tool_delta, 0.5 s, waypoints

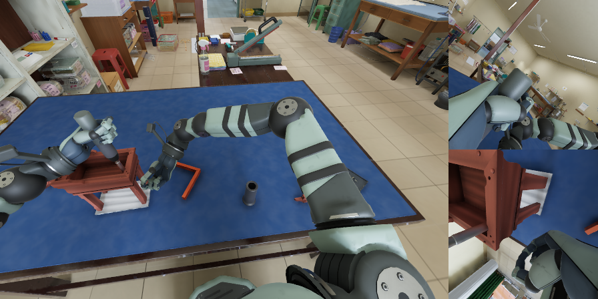R -227 437 251, -48 -8 -87, -18 98 2, 0, tips 15 34 90, 16 43 91, 5 37 56, -8 35 50. L -235 265 301, 98 -10 15, 16 7 -99, 0, tips 30 -55 85, 17 -30 59, 5 -30 58, -8 -27 54. Base. Head -23 48. Camera 1360, 0 74 67, 100 0 0

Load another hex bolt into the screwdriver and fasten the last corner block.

R500500500t499501499i500498499m500500500r500500500 L494499498500500499500t498496498i502493486m499491487r499489490 B500500500 E501500
